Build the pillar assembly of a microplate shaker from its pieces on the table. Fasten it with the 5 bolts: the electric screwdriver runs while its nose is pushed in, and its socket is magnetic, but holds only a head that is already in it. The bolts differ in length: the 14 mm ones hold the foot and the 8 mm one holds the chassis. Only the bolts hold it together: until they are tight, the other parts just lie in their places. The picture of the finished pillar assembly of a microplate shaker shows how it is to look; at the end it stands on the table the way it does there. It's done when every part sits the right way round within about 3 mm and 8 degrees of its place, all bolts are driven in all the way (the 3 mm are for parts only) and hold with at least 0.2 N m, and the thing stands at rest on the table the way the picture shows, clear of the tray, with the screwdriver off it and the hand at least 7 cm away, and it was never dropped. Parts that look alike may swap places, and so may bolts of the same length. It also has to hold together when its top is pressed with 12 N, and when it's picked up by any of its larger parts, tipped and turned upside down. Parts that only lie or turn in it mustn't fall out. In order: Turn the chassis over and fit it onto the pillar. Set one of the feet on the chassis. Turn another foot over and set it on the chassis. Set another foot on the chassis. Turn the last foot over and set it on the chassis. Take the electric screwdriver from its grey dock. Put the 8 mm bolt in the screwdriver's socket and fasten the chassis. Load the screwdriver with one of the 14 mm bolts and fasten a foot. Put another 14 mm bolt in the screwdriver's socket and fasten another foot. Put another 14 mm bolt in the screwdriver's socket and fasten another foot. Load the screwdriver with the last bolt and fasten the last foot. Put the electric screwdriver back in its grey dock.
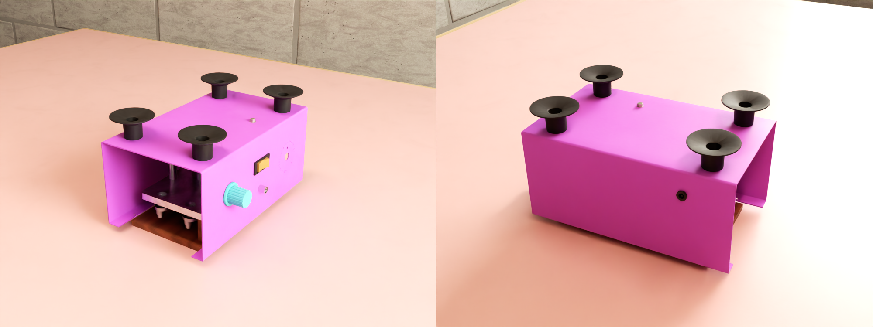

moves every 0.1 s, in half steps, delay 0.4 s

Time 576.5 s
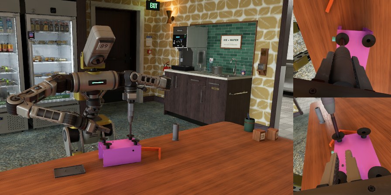C511 R453613610584538538542498409014e336575595 L481595626499600500519500402032e532557675

R460528476506524528500e482476506 L500476500
R463522473505524526500 L501468496e499460504
R461530475506524528500 L501472496500498503500e497458508
R463522473505524526503 L502468491498496503500e498458509
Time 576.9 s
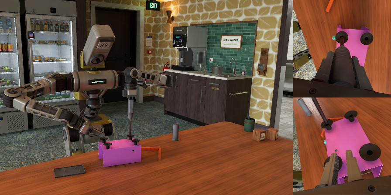C511 R445619604581553525525508403016e333566595 L481590626498600500519500402032e532553675

R461526475506524528500 L501472486496496505500
R463522473506524525500 L502472478495494506500
R460526474505524526500 L501478476495492509500
R458526475505524526500 L500480474494492511500
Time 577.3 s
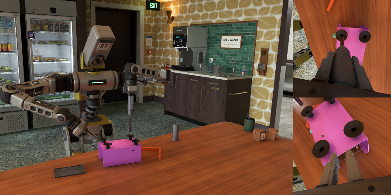C511 R436624599572568514505515401016e329561597 L481584625497600499520500402032e531545676

R458524475506524528500 L498482473494492511500
R458522475506524528500 L499480472495492509500
R463520476505524526505 L499480472495492509500
R462520478505524526503 L499480472493492509500
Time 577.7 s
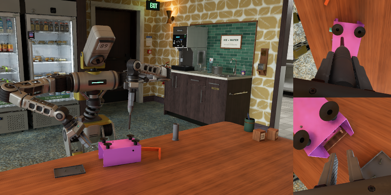C511 R428629593560580505484518403019e328560598 L481579621492600496525498403032e531542676

R459520478505524526500 L501482473493492509500
R457522477505524526500e512492491 L500482474495492509500
R459522478505522526500 L500482477497492508500
R459522478505522526500 L500484480497494508500
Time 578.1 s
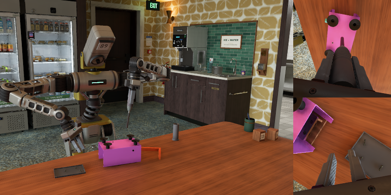C511 R420633588545589500466517408024e328559598 L481575615486599492530497405032e530542675

R458522480506524528500 L501488483495494506500
R460518479506524525505 L500490487496496505500
R464516482504520524500 L500490490498496503500
R468514485504518521500 L499490492498498503500
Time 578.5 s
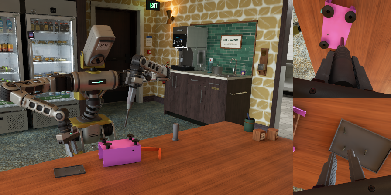C511 R410638583524597497445511417022e330558596 L481571609479597487537495407032e529541674

R477510490503512515497 L499492492498498503500
R485506493501508508500
hold
R498502499 L500498500
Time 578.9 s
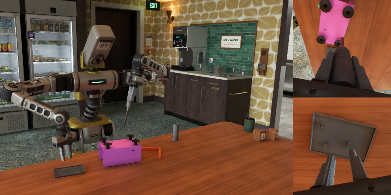C511 R402642579506600498431503428027e333558594 L481569607477596484540495408032e529541673

hold
hold
hold
hold
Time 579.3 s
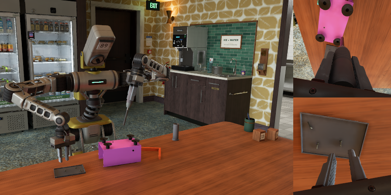C511 R399643578500600499427500432024e335559593 L481569606476596483540494409032e529541673

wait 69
R500500500500500500486
R502516501
R502540504502500501500
R501552506502502501500
R500546503e516512492
R500536500
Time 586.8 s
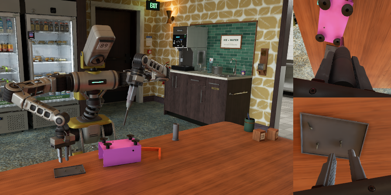C511 R399643578500600499427500432024e335559593 L481569606476596483540494409032e529541673

R500526500
R499516502
hold
R500502500
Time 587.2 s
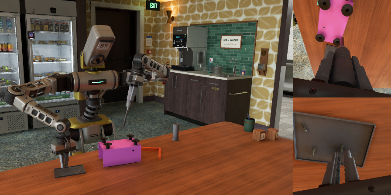C511 R399653578500600500427500432009e338562591 L481569605476596483540494409032e529541673

R500502500500500500490
hold
R498502499
hold
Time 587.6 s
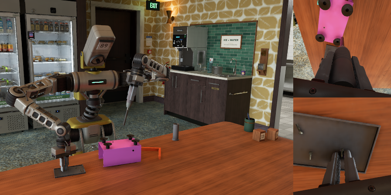C511 R399656578500600500427500432009e339563591 L481569606476596483540494409032e529541673

hold
hold
hold
hold
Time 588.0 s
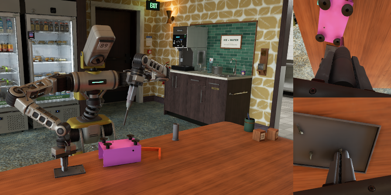C511 R399656578500600500427500432002e339563591 L481569606476596483540494409032e529541673

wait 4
R498500499
R498482499
R500456497498498499500
R505444494497492490500
R509448489494484482500
R514458485491480475500
R520468485493478474500
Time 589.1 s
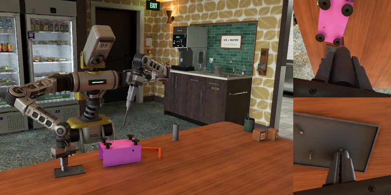C511 R399655578500600500427500432002e339563591 L481569605476596483540494409032e529541673

R521474489493476474500
R526476493491476473500
R531478496491478473500
R535478497490478474500
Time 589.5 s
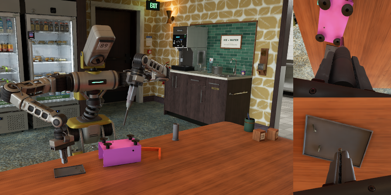C511 R401644576512599496434505425002e331559595 L481569606476596483540494409032e529541673

R540478501490478474500
R542476505491478473500
R545474510493478474500
R550472511493476474500
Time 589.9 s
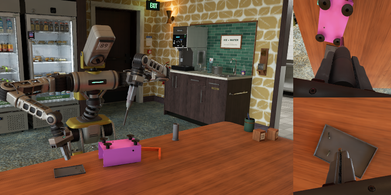C511 R407639574532595494450511414002e326559599 L481569606476596483540494409032e529541673

R555472515491476473500
R558474517491478473500
R563474524491478473500e520502485
R566474526493478474500
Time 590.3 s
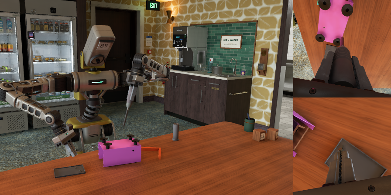C511 R416634575550586494467513406002e325559600 L481569606476596483540494409032e529541673

R570472527490476474500
R572472531490476474500
R576474536493478474500
R579474539493478474500
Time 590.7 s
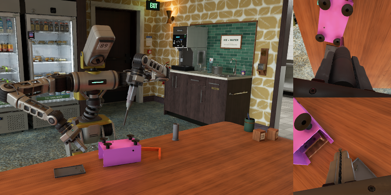C511 R427629578565576498484511402002e327560598 L481569606476596483540494409032e528541673

R582472541491478473500
R585472544491478473500
R584476542491478475500
R576480539492482478500
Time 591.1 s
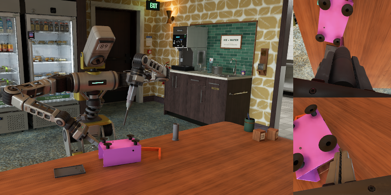C511 R442623584578562506503506400002e334563594 L481568606476596483540494409032e528542673

R558484530495486483500
R540488521496492489500
R520494510499496494500
R506498505500498497500
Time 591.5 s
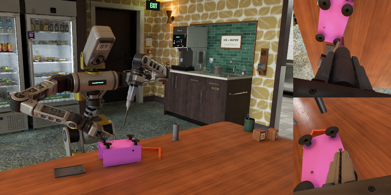C511 R462616594587545518522496403002e345571590 L481569606476596483540494409032e528542673

hold
hold
hold
hold
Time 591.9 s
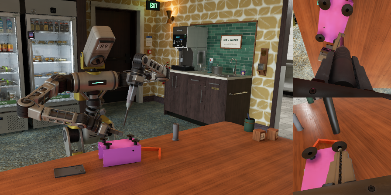C511 R472614599590538523528490405002e352577589 L481569606476596483540494409032e528542673

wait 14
L502502501
L502508504
L502516504
L499522502
L497524498502500501500
